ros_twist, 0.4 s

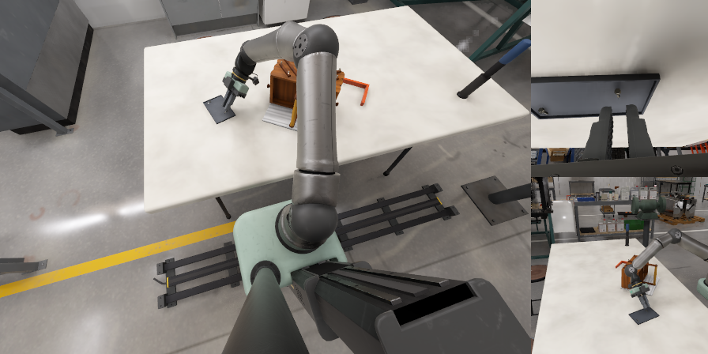R 617 134 38, -25 62 -75, -93 -37 1, 13. Base. Camera -11 134 624, 39 -11 -91, -28 -96 0

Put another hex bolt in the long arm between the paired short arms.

twist: {linear: {x: 0.000, y: 0.000, z: -0.018}, angular: {x: 0.00, y: 0.00, z: -0.02}}
gripper: {position: 0.013}
cmd_vel: {linear: {x: 0.000, y: 0.000}, angular: {z: 0.000}}
